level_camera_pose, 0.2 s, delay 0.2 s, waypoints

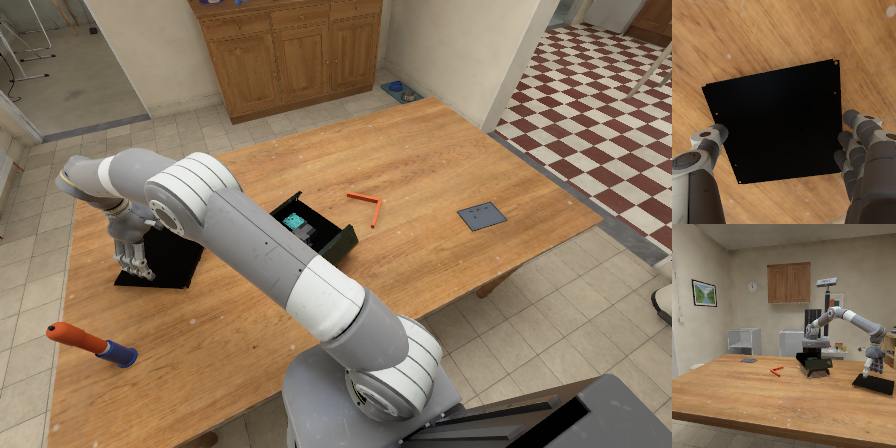R -524 691 454, 4 100 2, -28 3 -96, 147, tips 0 -86 176, 30 84 178, 0 84 178, -30 84 178. Base. Camera 776, 0 79 62, 100 0 0
R369673363504600502472503404147t500500500i500500500m500500500r500500500 B500500500

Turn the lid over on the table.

R365674361506600503446506416149i500501500r500501500
